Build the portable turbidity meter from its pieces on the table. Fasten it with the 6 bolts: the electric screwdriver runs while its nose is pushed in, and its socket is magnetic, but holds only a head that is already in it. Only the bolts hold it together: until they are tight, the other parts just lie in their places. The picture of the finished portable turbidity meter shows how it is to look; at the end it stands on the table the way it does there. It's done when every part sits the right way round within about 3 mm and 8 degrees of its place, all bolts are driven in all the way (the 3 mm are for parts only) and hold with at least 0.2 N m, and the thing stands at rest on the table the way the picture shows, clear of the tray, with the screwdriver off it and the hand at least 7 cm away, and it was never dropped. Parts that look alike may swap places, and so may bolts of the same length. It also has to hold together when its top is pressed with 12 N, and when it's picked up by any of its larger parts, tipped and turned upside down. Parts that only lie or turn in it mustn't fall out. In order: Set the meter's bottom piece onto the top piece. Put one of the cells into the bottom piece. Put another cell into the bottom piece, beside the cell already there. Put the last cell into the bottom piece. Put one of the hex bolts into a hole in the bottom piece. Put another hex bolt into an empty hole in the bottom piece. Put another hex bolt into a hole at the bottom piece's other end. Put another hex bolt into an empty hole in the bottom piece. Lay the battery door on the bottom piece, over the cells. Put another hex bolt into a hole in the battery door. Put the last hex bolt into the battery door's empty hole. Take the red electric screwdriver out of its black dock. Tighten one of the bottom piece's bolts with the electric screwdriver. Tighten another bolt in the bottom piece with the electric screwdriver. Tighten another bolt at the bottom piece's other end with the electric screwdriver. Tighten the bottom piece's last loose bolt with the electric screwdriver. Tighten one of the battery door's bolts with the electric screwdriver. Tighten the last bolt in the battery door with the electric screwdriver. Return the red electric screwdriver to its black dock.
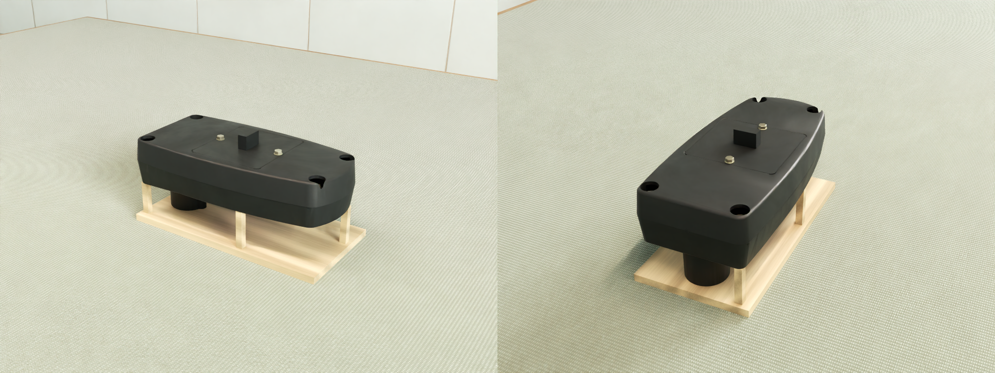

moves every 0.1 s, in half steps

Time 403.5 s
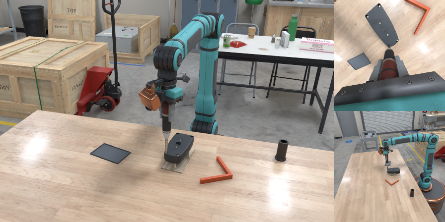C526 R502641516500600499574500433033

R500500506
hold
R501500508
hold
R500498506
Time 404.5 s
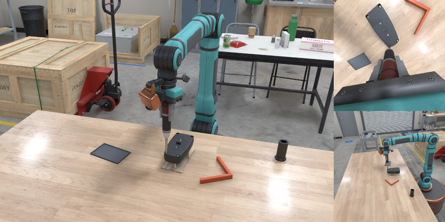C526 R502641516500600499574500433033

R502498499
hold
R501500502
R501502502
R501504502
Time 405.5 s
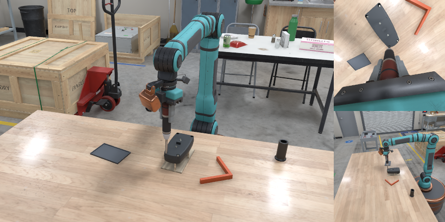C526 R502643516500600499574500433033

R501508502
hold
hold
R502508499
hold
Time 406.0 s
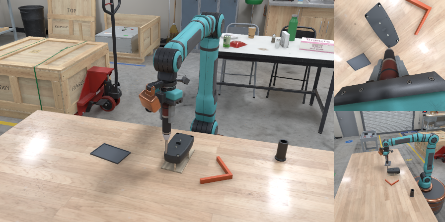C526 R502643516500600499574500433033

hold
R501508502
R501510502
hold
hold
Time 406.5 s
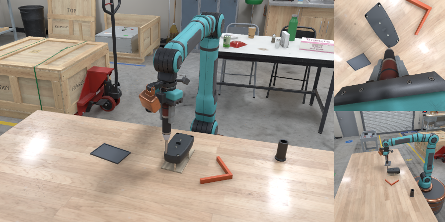C526 R502643516500600500574500433033

hold
R501510502
R501512502
hold
hold
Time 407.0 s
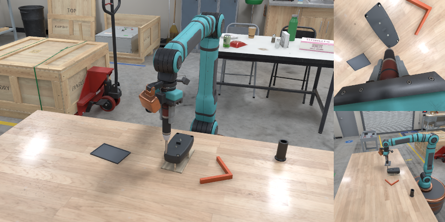C526 R502643516500600499574500433033

hold
R501512502
R501514502
hold
hold
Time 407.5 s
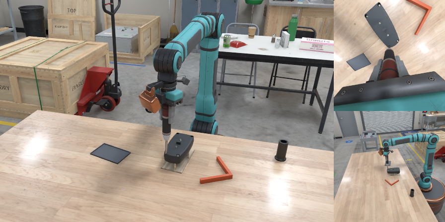C526 R502644516500600499574500433033

R502514499
hold
hold
R501514502
hold
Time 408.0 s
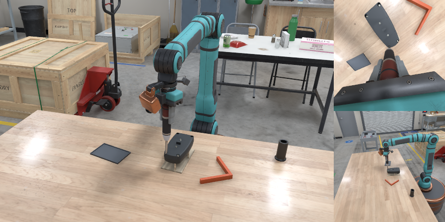C526 R502644516500600500574500433033

hold
hold
hold
hold
hold
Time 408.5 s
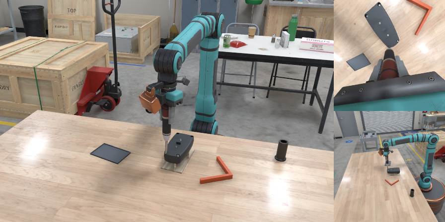C526 R502644516500600499575500434033

hold
hold
hold
hold
hold
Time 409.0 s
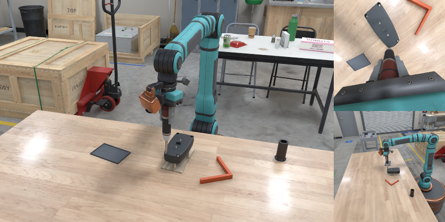C526 R502644516500600499574500433033

hold
hold
hold
R508506493506500504500
R515496484512498510500
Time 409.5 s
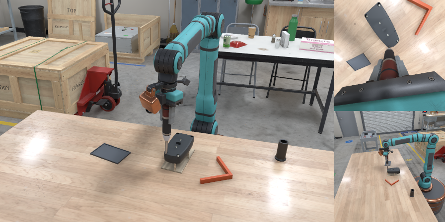C526 R502644516499600501574501433033

R526492477518498519500
R535492478516500524500
R538494488508500527500
R539496500501500525500
R532496518488498519500
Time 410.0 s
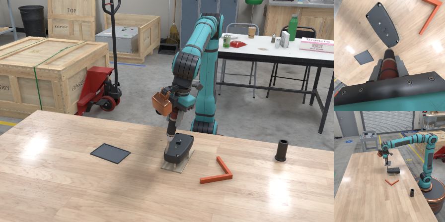C526 R509643513482598509573519434033

R524496534475498512500
R510496548467496504500
R497496553464496495500
R481496552468496482500
R468498546471498475500
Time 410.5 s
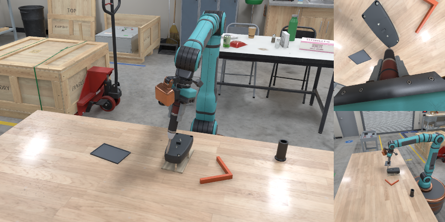C526 R509643521483598486575503434033

R457498538480498469500
R448496526486496464500
R445494512497496463500
R445494497505496462500
R449496483515496466500
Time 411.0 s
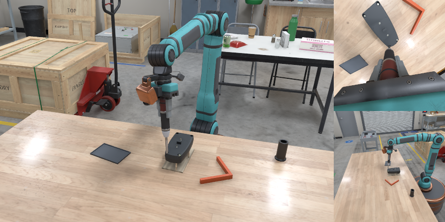C526 R500643524509598480574480436033

R456496470523496472500
R472496466526498484500
R490492469524498495500
R509490477516500509500
R518488487510500515500
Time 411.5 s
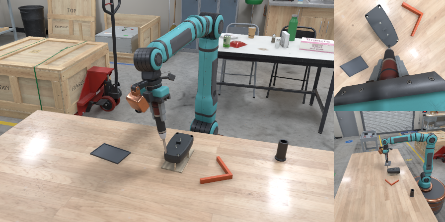C526 R496643518516599495573485434033

R526486490507500519500
R529484493505500519500
R529482493504500522500
R528482496503500520500
R522484496502500516500
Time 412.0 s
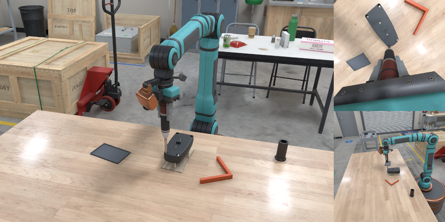C526 R501641517502600499575498434033

R515488499
hold
hold
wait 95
R503494501
R511482496
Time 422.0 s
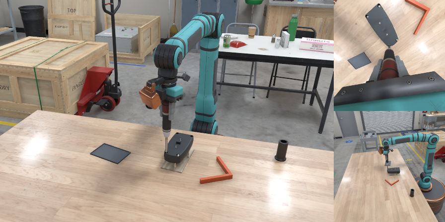C526 R502640516499600499575500434033

R524468489
R540466481502500499500
R552476474
R548494475
R538506481
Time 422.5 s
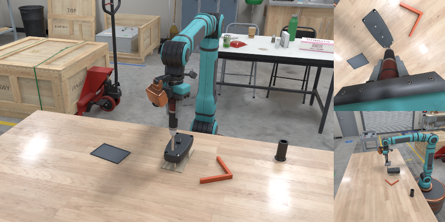C526 R509636512499600500575500434033

R522506491
hold
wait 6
R501496502
hold
hold
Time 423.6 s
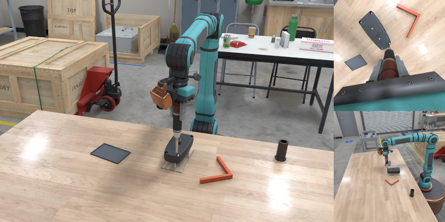C526 R512637511500600500575500434033

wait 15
R501496502
R503500503
R508504503
R508506505
R508508505
R507508506
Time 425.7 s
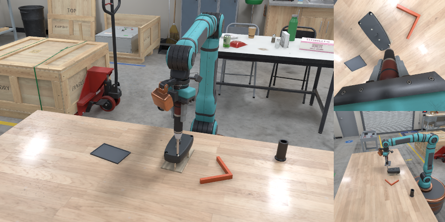C526 R513639511500600500575500434033

R506508504
R504506505
R503504503
R501502504
R501502502
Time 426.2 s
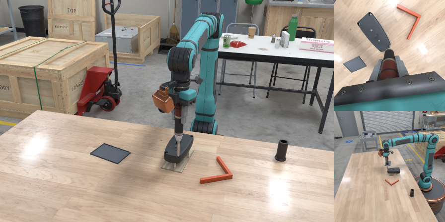C526 R514641512500600500575500434033

R499500503
R497500503
R495498504
hold
hold
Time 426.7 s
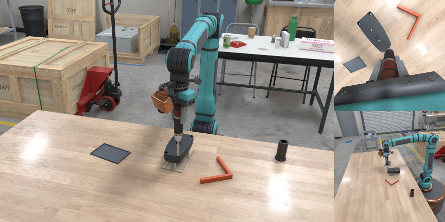C526 R513642512500600500575500434033

R497494503
R499494503
R501492502
R504492500
R504492500
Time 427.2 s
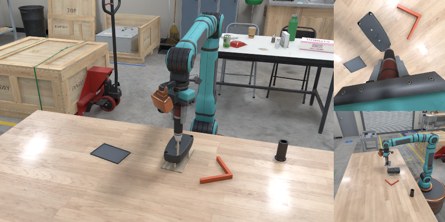C526 R513641512500600500575500433033

hold
R503496501
R501500502
hold
R501502502
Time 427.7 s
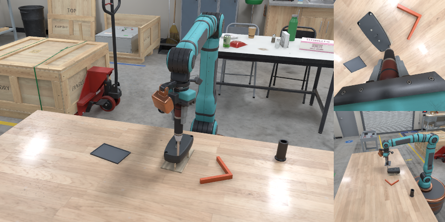C526 R513642512500600500575500434033

R501502502
R501504502
R501506502
R501508502
R501510502
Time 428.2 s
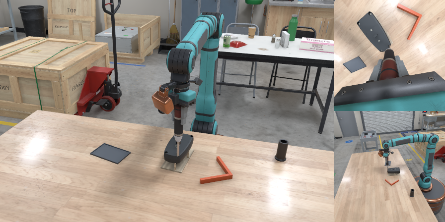C526 R513642512500600500575500434033

hold
R501508502
hold
R500508500
hold
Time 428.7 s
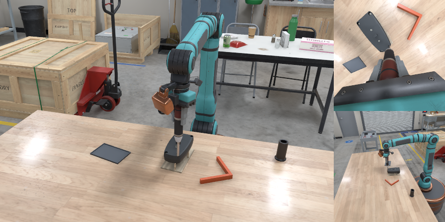C526 R513643512500600500575500434033

R501508502
R501508502
R501510502
hold
hold
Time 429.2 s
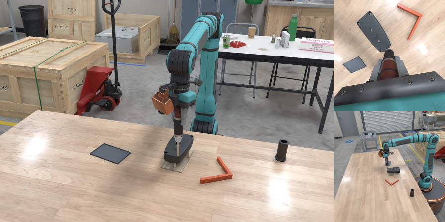C526 R513643512500600500575500434033

hold
R501510502
R501512502
hold
hold
